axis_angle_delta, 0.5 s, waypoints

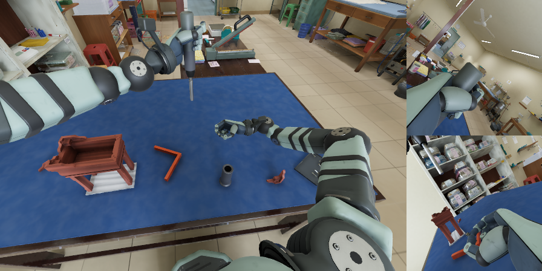R 486 -243 899, -37 92 -12, 92 38 8, 0, tips 14 33 90, 16 43 91, 6 37 56, -8 35 50. L 528 -218 1233, -24 -96 12, -97 23 -7, 0, tips 30 -55 86, 17 -30 60, 5 -30 59, -8 -26 55. Base. Head -23 48. Camera 127 -33 1360, 62 -26 -75, -38 -92 0

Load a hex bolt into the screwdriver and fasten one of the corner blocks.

right position: 4.7 7.7 2.3; rotation: 0.77 0.64 -0.01 22.4; gripper: 0.0; thumb: 0.0 0.2 0.0; index: 0.1 -0.2 -0.2; middle: 0.0 -0.1 -0.1; ring: 0.0 0.0 -0.1
left position: 0.0 0.0 0.0; rotation: 0.94 -0.34 -0.08 0.3; thumb: -0.1 -0.6 -0.4; index: 0.1 -0.7 -1.5; middle: 0.1 -0.8 -1.4; ring: -0.1 -1.1 -1.2
base: 0.0 0.0 0.0
head: 0.1 0.0
